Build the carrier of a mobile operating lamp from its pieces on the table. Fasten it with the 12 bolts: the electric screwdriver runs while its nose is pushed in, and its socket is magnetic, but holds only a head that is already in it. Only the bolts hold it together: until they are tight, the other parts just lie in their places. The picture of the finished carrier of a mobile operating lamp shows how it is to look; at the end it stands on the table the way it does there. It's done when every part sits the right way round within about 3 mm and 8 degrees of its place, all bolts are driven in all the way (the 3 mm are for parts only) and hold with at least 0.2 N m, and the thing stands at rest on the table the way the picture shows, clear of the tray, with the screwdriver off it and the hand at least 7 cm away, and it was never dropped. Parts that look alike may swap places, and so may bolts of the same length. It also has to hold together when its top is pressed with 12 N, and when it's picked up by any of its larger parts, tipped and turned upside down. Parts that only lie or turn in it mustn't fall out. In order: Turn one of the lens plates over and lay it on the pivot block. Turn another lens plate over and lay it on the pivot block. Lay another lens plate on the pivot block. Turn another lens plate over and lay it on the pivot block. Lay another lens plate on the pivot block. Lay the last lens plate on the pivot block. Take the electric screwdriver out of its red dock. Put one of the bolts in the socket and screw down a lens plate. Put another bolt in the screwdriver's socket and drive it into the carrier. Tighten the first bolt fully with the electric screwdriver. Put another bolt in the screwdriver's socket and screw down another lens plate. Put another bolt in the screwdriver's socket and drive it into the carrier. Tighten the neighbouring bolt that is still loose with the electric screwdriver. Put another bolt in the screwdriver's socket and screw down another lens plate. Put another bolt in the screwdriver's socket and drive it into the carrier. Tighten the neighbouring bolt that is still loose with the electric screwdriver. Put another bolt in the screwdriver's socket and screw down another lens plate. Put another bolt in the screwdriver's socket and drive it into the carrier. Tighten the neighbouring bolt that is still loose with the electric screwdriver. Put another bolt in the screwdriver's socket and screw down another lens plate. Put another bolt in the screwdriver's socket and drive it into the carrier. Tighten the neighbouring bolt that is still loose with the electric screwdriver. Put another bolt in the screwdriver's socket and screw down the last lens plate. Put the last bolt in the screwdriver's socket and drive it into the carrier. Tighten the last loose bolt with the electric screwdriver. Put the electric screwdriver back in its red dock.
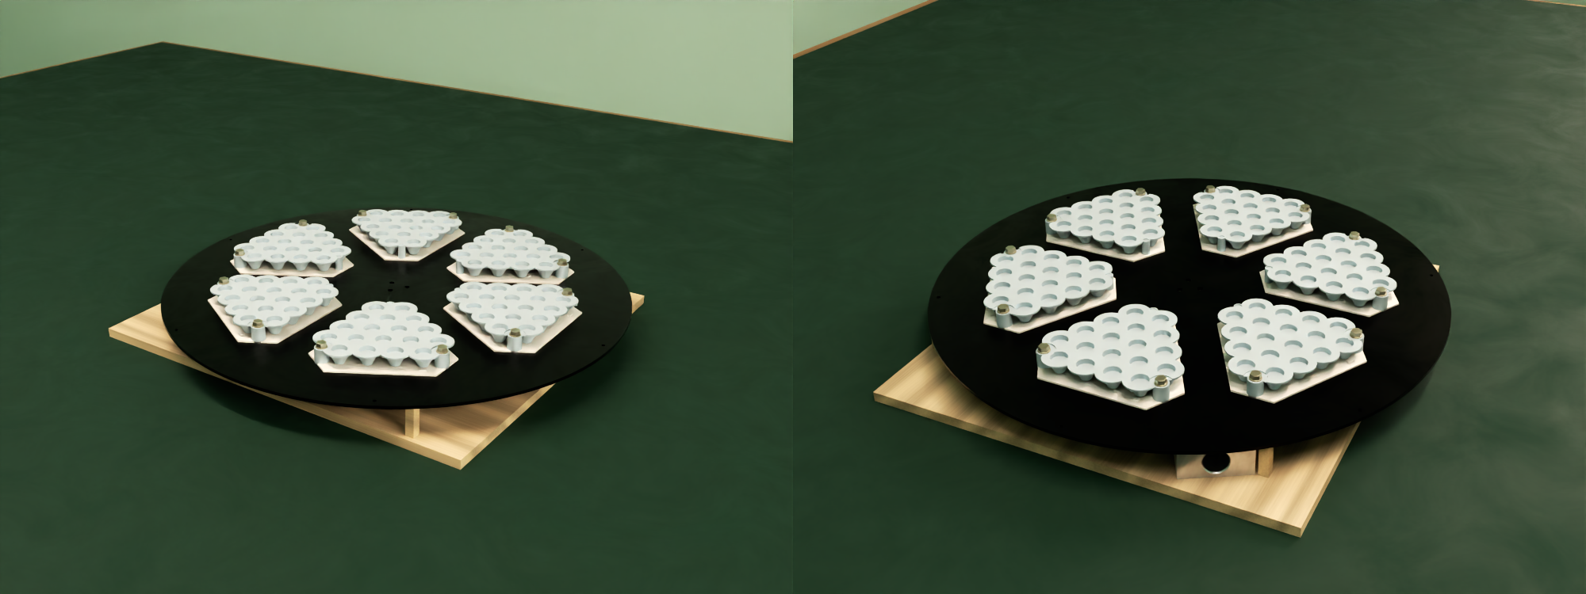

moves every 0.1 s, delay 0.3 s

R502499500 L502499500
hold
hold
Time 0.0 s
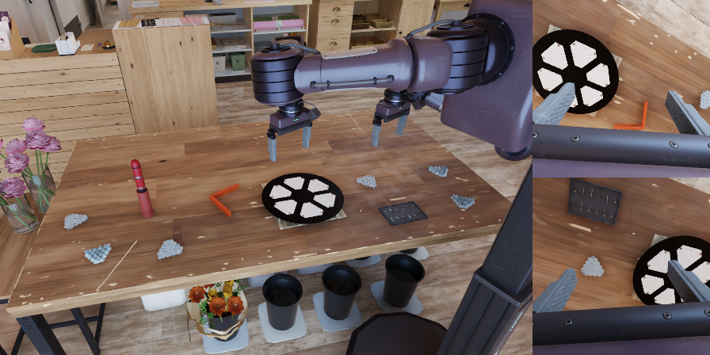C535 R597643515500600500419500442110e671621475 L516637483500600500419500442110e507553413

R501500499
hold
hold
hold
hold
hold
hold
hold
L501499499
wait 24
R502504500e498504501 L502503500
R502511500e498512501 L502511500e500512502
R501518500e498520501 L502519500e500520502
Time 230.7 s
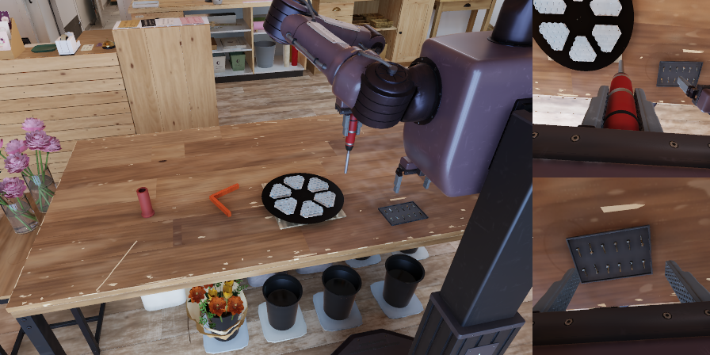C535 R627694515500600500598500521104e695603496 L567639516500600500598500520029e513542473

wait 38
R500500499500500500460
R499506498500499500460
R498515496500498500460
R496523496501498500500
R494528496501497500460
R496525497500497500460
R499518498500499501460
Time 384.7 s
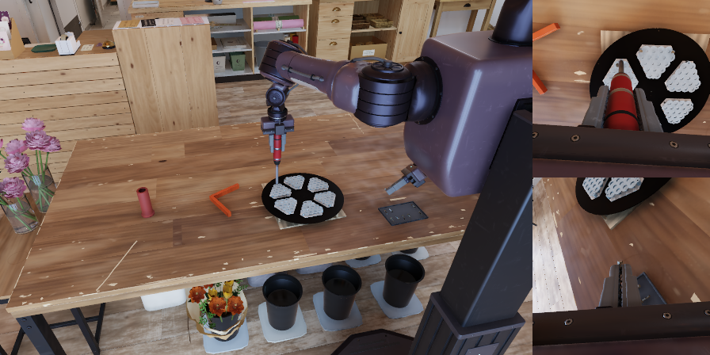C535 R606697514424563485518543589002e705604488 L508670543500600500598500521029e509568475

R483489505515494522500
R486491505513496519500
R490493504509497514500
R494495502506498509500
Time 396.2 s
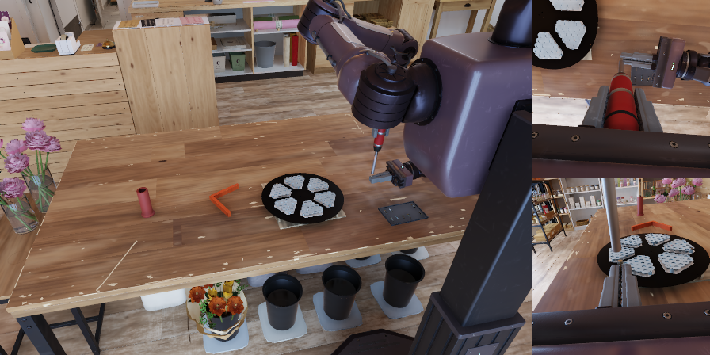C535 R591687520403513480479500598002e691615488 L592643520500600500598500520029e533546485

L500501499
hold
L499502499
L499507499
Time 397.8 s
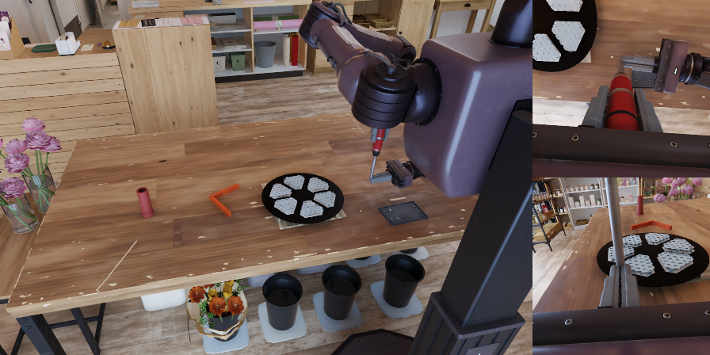C535 R591687520403513480480500598001e691615488 L592647521499600499598501520029e534549486

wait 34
R499498498500500500514
R499498498500500500508
hold
hold
hold
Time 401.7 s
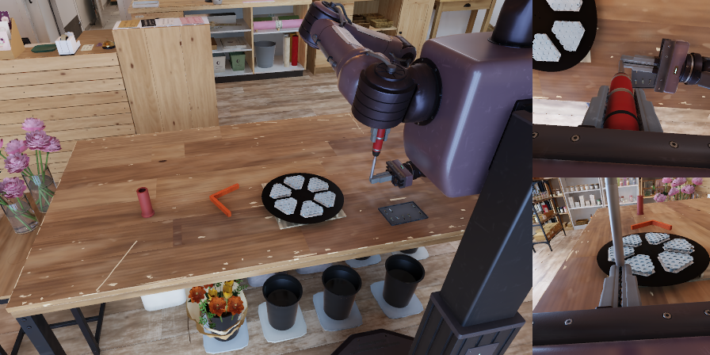C535 R591687520403513480480500598002e691615488 L592647521499600499598501520029e534549486

hold
R502499499 L497499498
R512502500499500499500 L489496498
R522505500496501495500 L477494498
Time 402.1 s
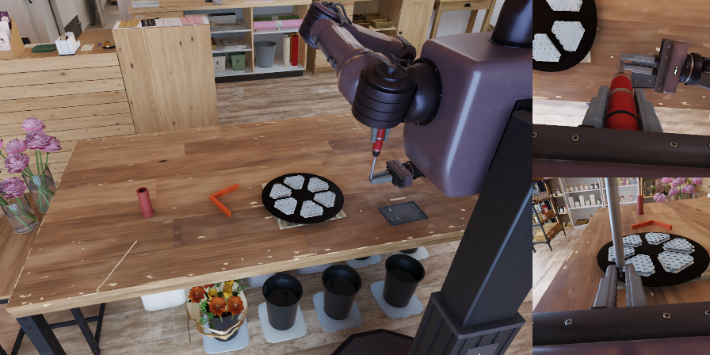C535 R591687520403513480480500598010e691615488 L592647521499600499598501520029e534549486

R522509495490503486500 L466496498e477494490
R517510491485505478500 L457500499
R514511489483507474500 L453504500
R513511488483509473500 L451507502
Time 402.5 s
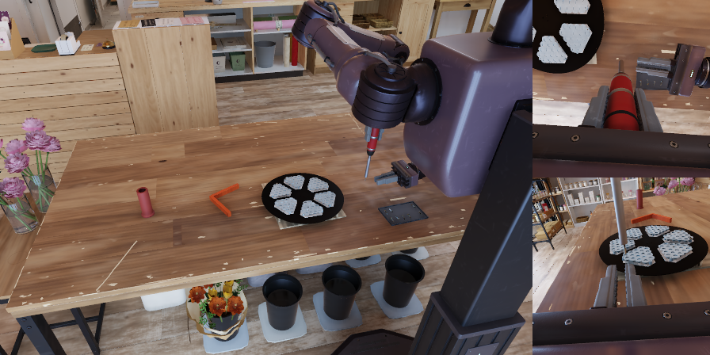C535 R598689521404518480481506598009e694614488 L585646521500600500598500520029e529548484

R514511488484511474500 L452507504
R515510489485513474500 L454506504e480500486
R516510489486515474500 L455505503
R517510488488516475500 L456504502
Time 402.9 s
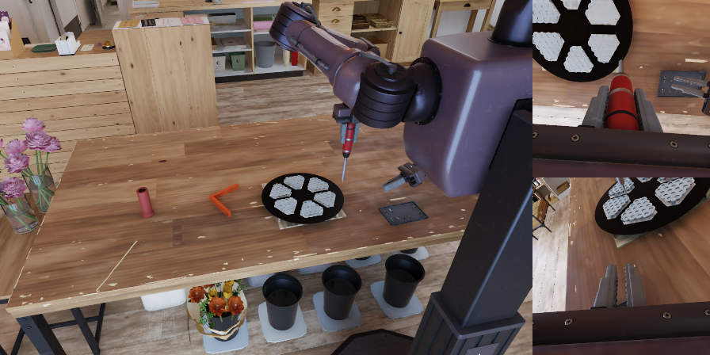C535 R604694516415550483502536593009e704606488 L564649522500600500598500520029e516547477

R517509488489517475500 L454506501
R517509489490519475500 L452507502
R517508490492520475500 L451508502e484512487
R517508490494521476500 L451509503
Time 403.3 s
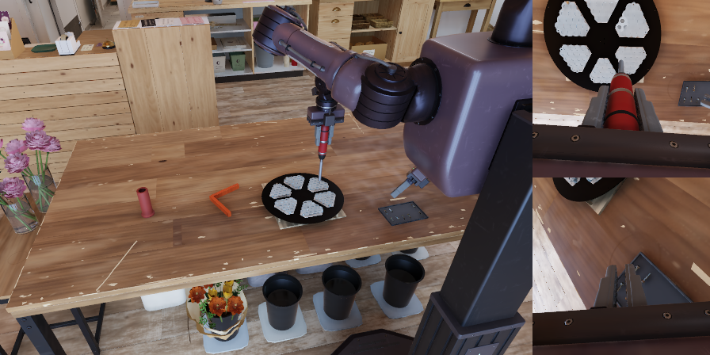C535 R612699511437576487539546580009e708602487 L544652523500600500598500520029e506548470

R517508490496522476500 L452508502e488515489
R518507489498523477500 L454506501
R517505489500522478500 L458507500
R516506490501520481500 L465509501e495514497
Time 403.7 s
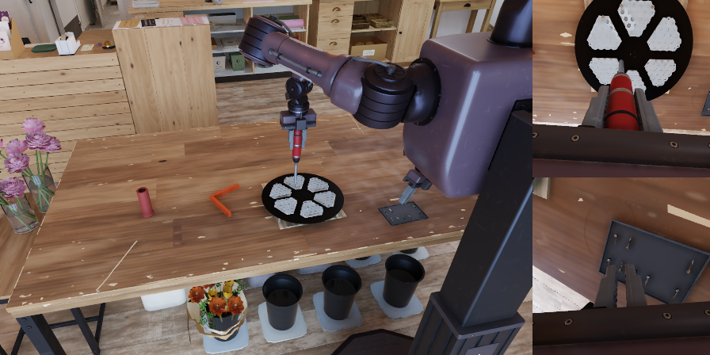C535 R619703507466594493577532556009e707602488 L522657525500600500598500520029e499552464

R511508493501514486500 L480513499
R507509496500508492500 L493514499
R504506498500504496500 L500507500
hold
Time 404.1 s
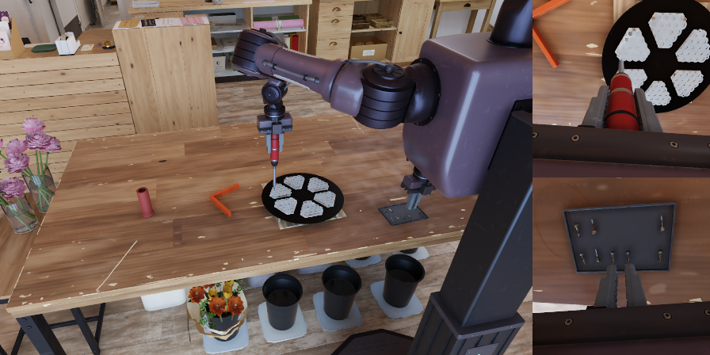C535 R626706504495600500596505528009e699606491 L504661526500600500598500520029e495558459

R502499499
hold
hold
hold
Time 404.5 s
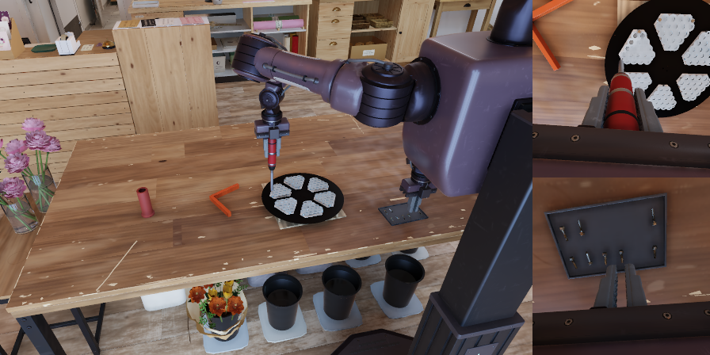C535 R627708503500600500597500523009e695608491 L504665526500600500598500520029e495560460

hold
hold
L502498499
hold
hold
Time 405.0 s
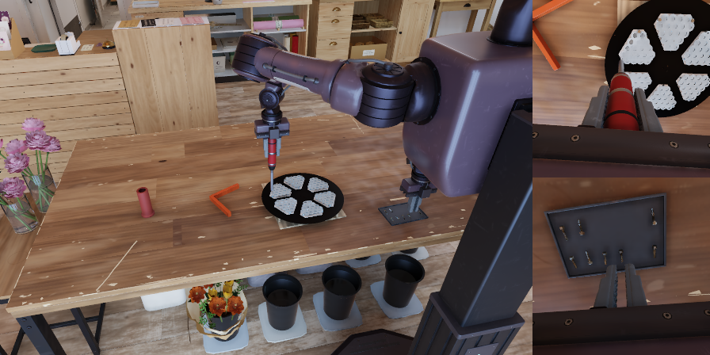C535 R627708503500600500597500523009e695608491 L503665526500600500598500520029e495560460

hold
hold
hold
hold
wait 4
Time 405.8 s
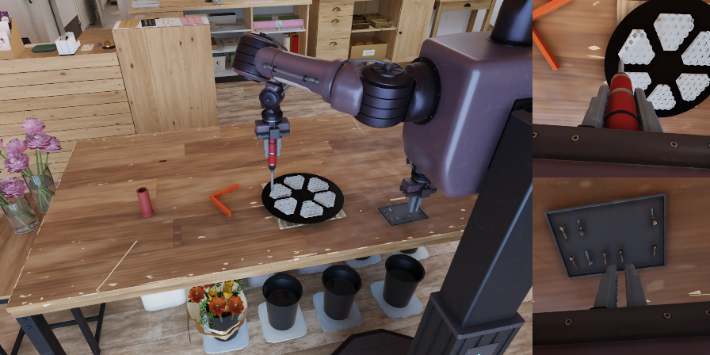C535 R627708503500600500597500523009e695608491 L504665526500600500598500520029e495560460

hold
hold
hold
hold
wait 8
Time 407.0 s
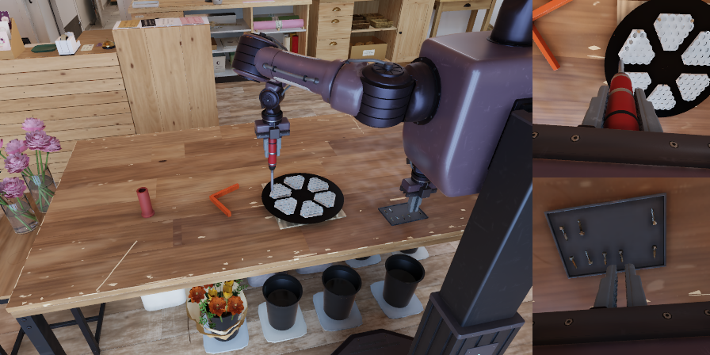C535 R627708503500600500597500523009e696608491 L504664526500600500598500520029e495560460

hold
hold
hold
hold
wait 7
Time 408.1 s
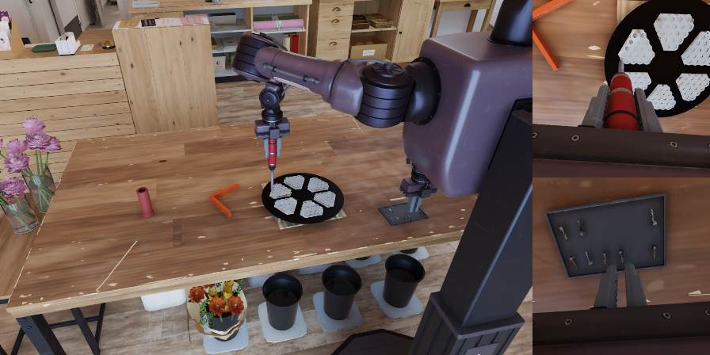C535 R627708503500600500597500523009e695608491 L504664526500600500598500520029e495560460

hold
hold
hold
hold
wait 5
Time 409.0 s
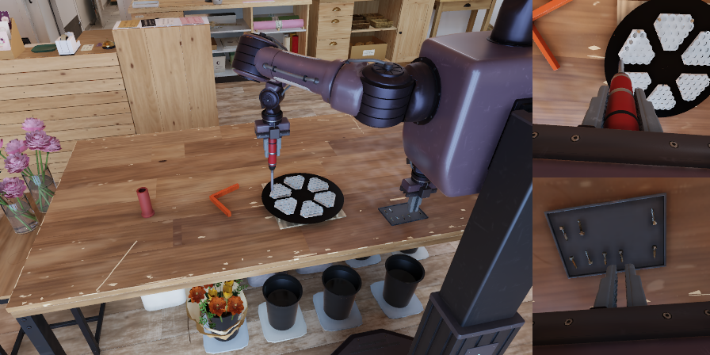C535 R627708503500600500597500523009e695608491 L504664526500600500598500520029e495560460

hold
hold
hold
hold
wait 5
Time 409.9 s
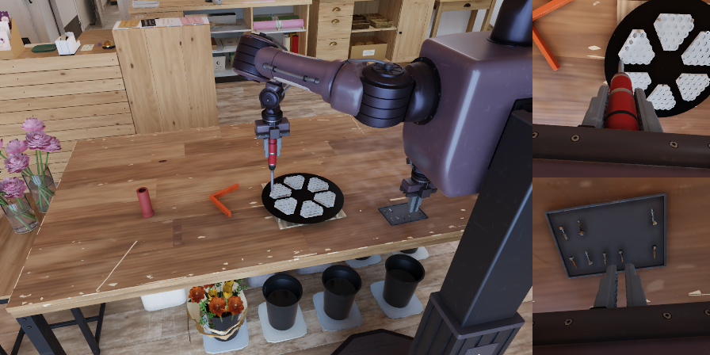C535 R627708503500600500597500523009e695608491 L504664526500600500598500520029e495560460

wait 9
R501502499
R502509499500499500500 L501500499
R502515500 L501502500
R501514500500499501500 L501503500
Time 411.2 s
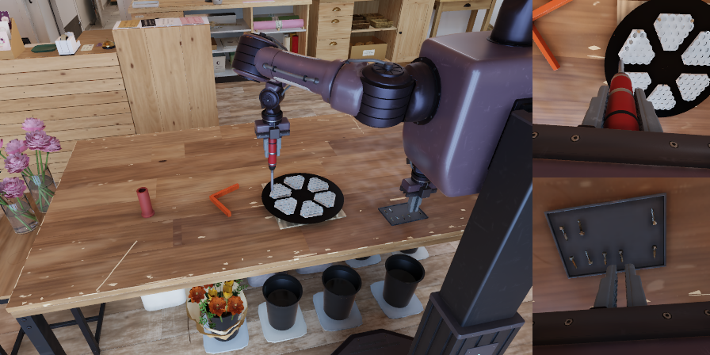C535 R627708503500600500597500523009e695608491 L504664526500600500598500520029e495560460

R501511499 L502502499
R502507499 L502501498
R501504499 L502501497
R501503499 L502501498
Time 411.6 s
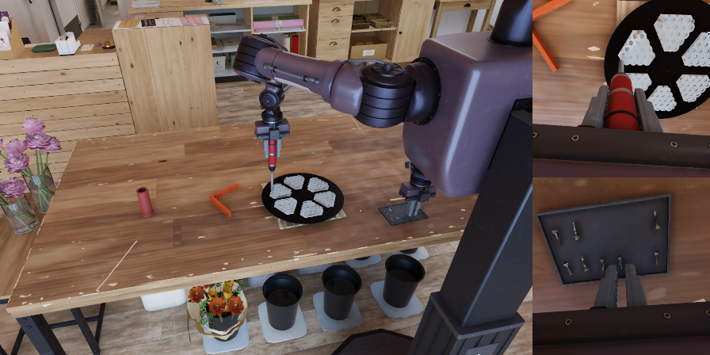C535 R628713503500600500597500524009e694610491 L504666526500600500598500520029e495561461

R501503499 L501502498
R500502499
R500501499
hold
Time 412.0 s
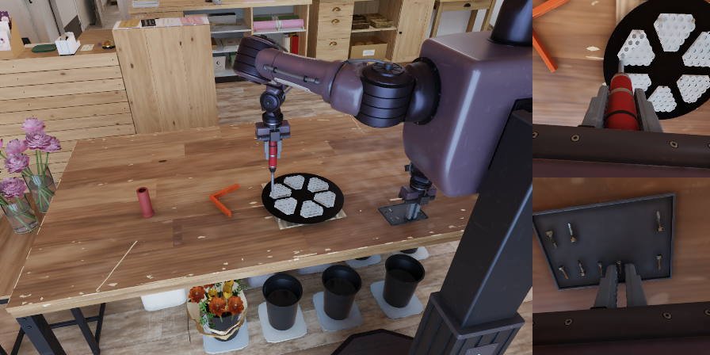C535 R628716503500600500597500524009e694610490 L504667526500600500598500520029e495561461

R501500499501500500491
hold
hold
hold
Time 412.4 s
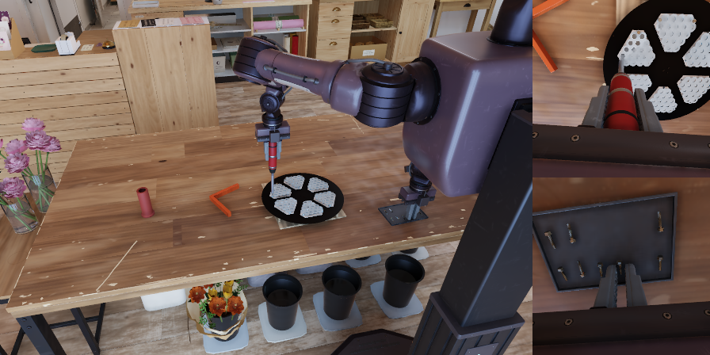C535 R628717503500600500597500524009e694611490 L504668526500600500598500520029e495562461

hold
hold
hold
hold
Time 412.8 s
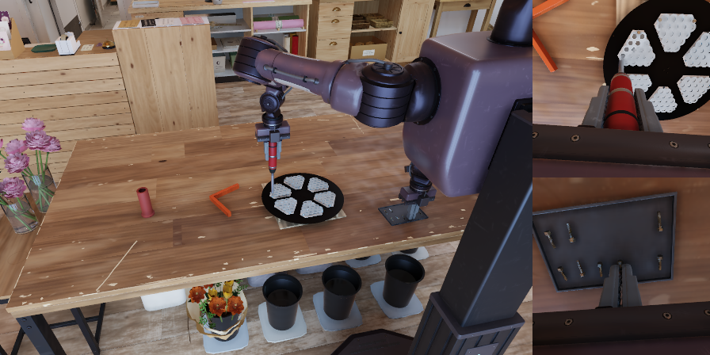C535 R628717503500600501597500524002e694611490 L504668526500600500598500520029e495562461

hold
hold
hold
hold
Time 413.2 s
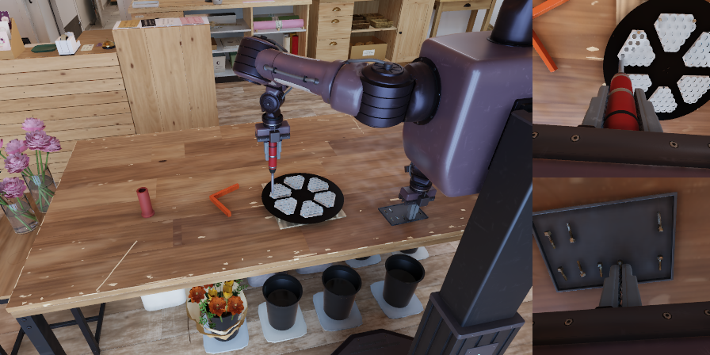C535 R628717503500600501597500524002e694611490 L504668526500600500598500520029e495562461

hold
hold
hold
hold
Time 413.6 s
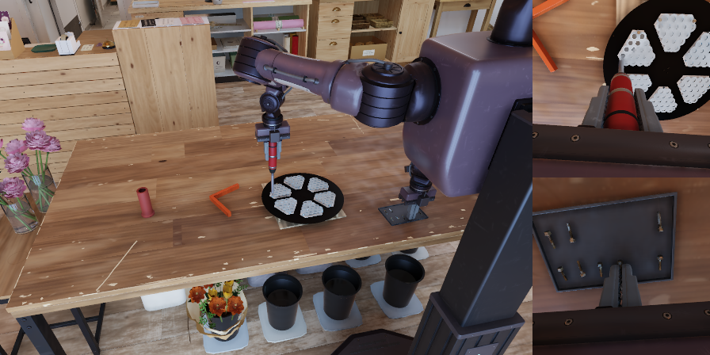C535 R628717503500600501597500524002e694611490 L504668526500600500598500520029e495562461

hold
hold
hold
hold
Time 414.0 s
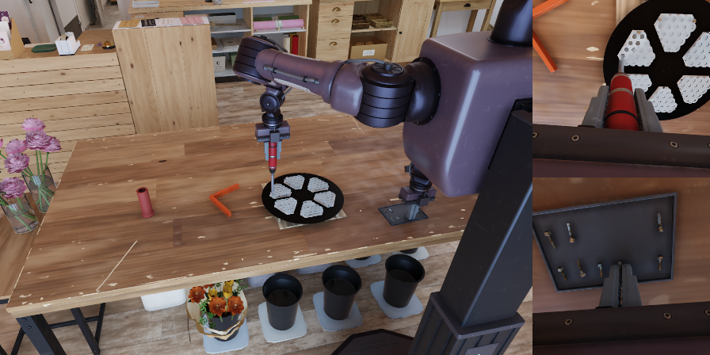C535 R628717503500600501597500524002e694611490 L504668526500600500598500520029e495562461

hold
hold
L501499499
L500500499
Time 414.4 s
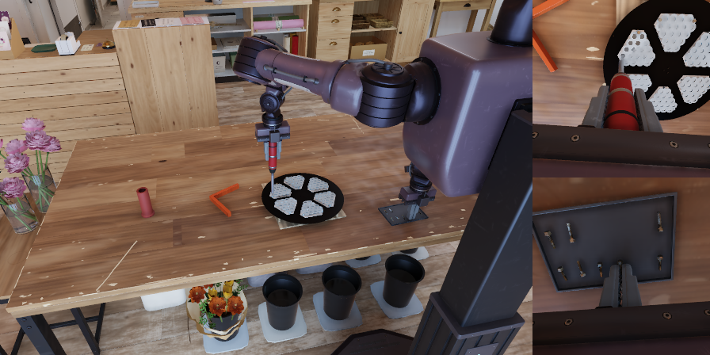C535 R628717503500600501597500524002e694611490 L504668526500600500598500520029e495562461

L500501499
L501501499
L501500499
L501500499
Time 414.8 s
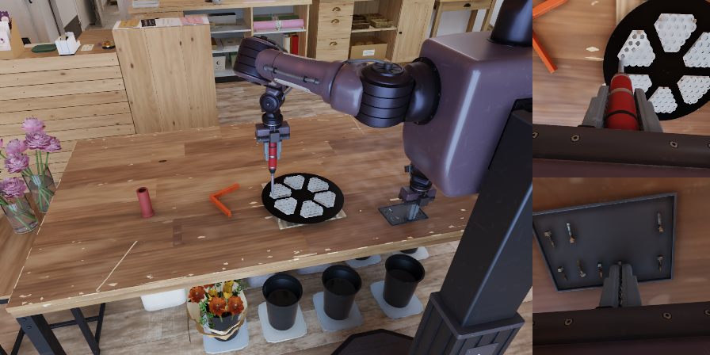C535 R628717503500600501597500524002e694611490 L504668526500600500598500520029e495562461

hold
L500500499
hold
hold
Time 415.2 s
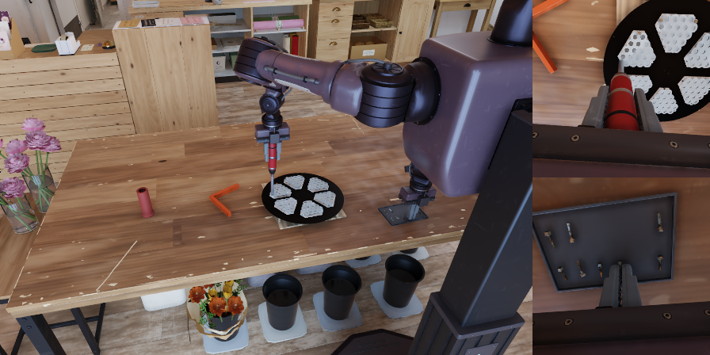C535 R628717503500600501597500524002e694611490 L504669526500600500598500520029e495562461

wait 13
L501500498
L502500499
L503500499
L504500499
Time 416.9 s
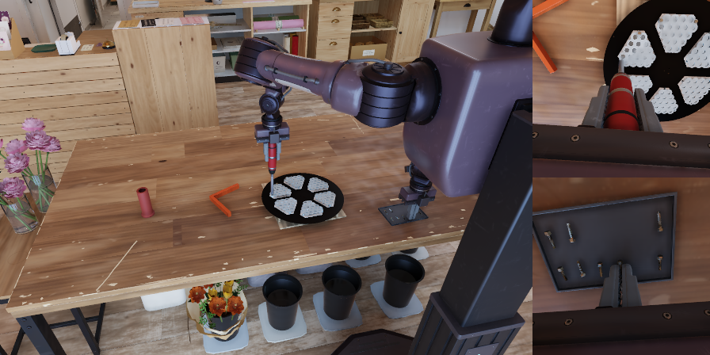C535 R628717503500600501597500524002e694611490 L504669526500600500598500520029e496563461

L504500498
hold
L502500499
L502500499
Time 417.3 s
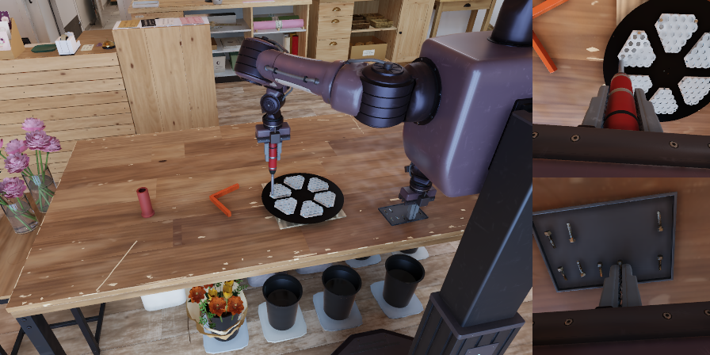C535 R628717503500600501597500524002e694611490 L504669526500600500598500520029e496563461

hold
L500500499
L498500499
hold
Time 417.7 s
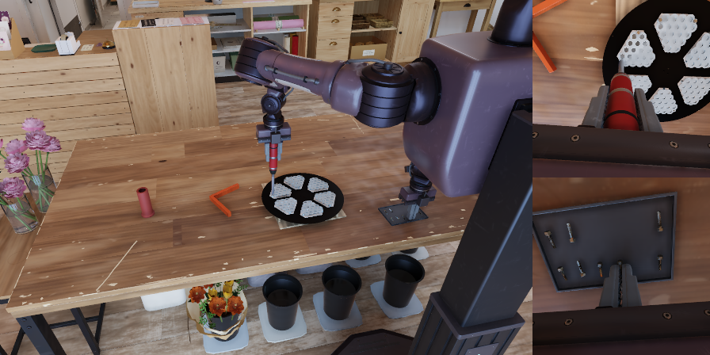C535 R628717503500600501597500524002e694611490 L505669526499600500598501520029e496562461

hold
hold
hold
hold
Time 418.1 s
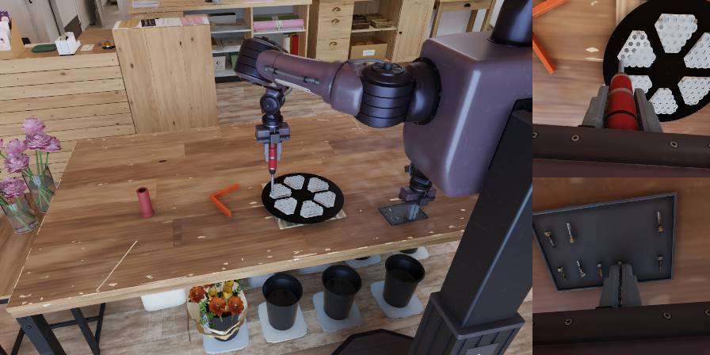C535 R628717503500600501597500524002e694611490 L504669526500600500598500520029e496563461

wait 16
R501498499
R501489499500499500500
R499479501499497502500 L501502499
R493476503499491508500 L501503498
R486478504498485514500 L501503498
R482484506499481519500
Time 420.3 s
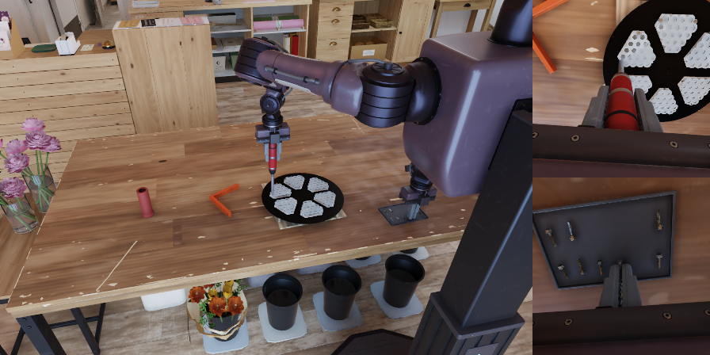C535 R628716503500600500597500524002e694610490 L504669526500600500598500520029e495563461

R481489507500480521500 L501502499
R481491508502479522500 L501503499
R480490508504480522500
R481490507505481522500
